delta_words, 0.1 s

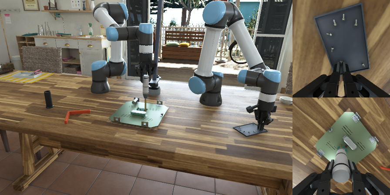R 0 349 1193, 0 100 -1, -88 0 -47, 35. L 611 550 1008, 0 100 0, -13 0 99, 5. Camera 1338, 0 37 93, 100 -1 0

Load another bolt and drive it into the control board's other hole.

R left 1 down 5 away 1 tipaway 0 close 12 L down 1 open 2
